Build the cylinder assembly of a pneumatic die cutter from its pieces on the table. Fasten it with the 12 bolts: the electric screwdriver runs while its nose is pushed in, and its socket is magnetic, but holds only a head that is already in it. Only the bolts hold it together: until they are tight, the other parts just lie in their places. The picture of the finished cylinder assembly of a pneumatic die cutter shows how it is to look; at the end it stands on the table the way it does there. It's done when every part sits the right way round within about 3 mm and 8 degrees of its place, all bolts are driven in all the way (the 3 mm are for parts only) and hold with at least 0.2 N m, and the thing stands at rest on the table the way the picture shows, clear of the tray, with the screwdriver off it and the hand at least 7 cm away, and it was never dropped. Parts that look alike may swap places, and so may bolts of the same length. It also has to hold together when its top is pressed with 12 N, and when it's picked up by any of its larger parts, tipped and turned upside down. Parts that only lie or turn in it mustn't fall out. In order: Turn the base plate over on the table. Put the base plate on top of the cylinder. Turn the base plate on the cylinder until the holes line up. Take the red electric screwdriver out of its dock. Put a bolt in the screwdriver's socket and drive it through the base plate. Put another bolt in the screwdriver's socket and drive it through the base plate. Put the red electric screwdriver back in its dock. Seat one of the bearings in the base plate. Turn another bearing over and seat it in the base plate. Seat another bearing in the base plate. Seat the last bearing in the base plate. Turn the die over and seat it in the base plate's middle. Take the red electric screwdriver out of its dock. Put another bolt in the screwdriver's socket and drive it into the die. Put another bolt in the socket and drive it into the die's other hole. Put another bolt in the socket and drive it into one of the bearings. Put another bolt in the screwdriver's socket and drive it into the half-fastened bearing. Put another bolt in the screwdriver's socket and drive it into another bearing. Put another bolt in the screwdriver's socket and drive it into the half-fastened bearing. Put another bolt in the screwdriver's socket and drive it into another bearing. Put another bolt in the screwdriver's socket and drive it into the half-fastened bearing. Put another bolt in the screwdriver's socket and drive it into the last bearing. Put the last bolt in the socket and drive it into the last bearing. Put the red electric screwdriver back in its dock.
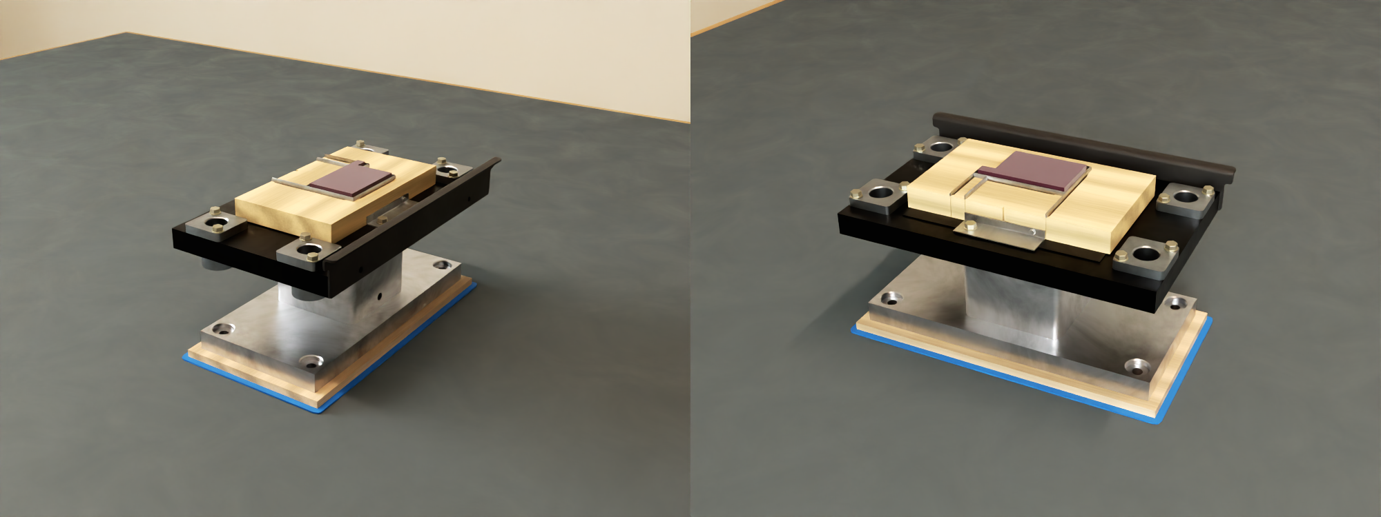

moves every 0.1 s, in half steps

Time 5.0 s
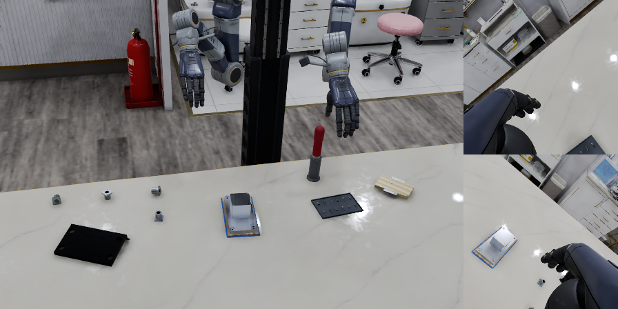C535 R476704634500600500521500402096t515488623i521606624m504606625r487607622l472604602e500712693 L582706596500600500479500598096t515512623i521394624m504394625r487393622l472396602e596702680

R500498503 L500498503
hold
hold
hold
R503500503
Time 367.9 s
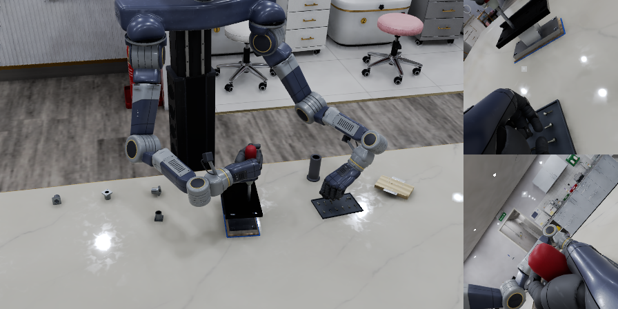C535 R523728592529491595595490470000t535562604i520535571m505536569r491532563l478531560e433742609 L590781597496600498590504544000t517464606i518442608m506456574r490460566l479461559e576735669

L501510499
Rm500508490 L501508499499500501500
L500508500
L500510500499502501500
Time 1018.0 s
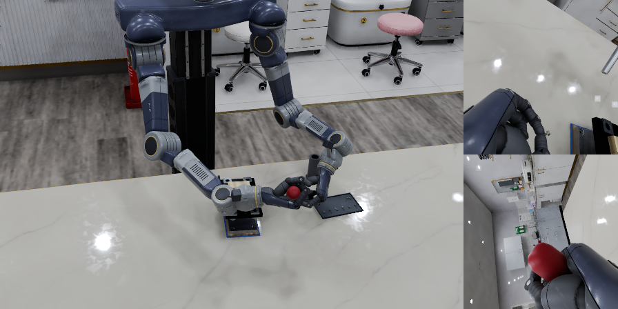C535 R555710532571440537568544442000t535561604i519535571m505536568r491532563l478531561e451726590 L555767577411542482463457582000t518460606i519448608m507455563r489457556l478458551e557745678

Rm501510489 L460488483523456537500
L465490487521462533500
Rr499512492 L475492491516472524500
Rl501509486 L484496496508482514500
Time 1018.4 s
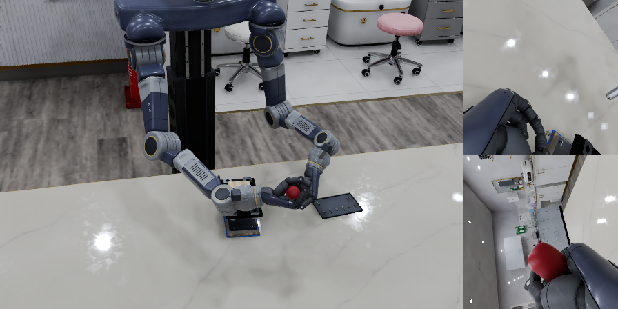C535 R555710532571440537568544441000t535561604i520535571m506536568r491532563l478531561e451726590 L548764574411527464455438565000t518460606i519448608m507455563r489457556l478458551e549748680

Ri502510485 L493498499504490507500
hold
Rm500510489
Rl500509487
hold
Lt501494497i501506496
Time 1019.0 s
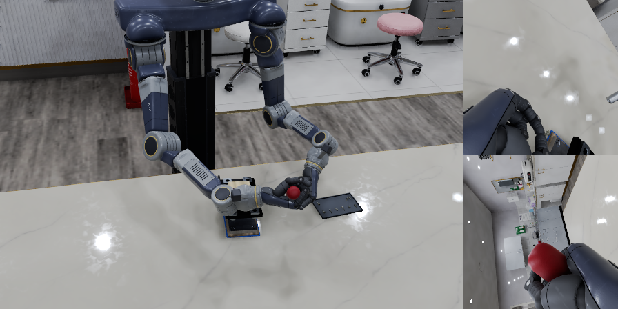C535 R555710532571440537568544441000t535561604i520535571m506536568r491532563l478531560e451726590 L548764573411525462455436563000t518460606i519448608m507455563r489457556l478458551e548748681

Lt502489494i502511493m500500501r500500501l501501501
Lt502485491i503514490
Li503514489m499500500
Lt502484490i503515488m500500499r500500499l500500499
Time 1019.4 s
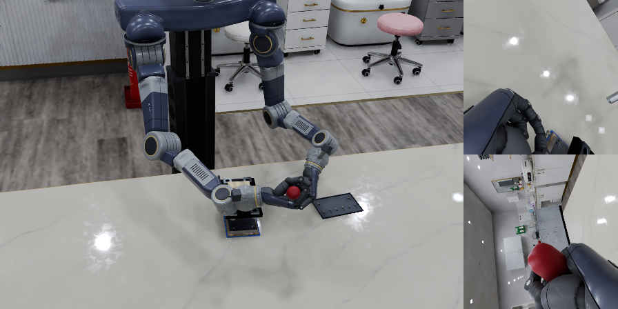C535 R555710532571440537568544441000t535561604i520535571m506536568r491532563l478531560e451726590 L548764573411525462455437563000t518460606i519448608m506455564r490457557l479459552e548748681

hold
hold
Lr500499499
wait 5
Rr498512491
hold
hold
hold
Rm500510489r499512492l500509487 Li503516488
hold
hold
hold
Rr500512492
hold
hold
hold
Rl500509488
hold
hold
hold
hold
Lt503484490
hold
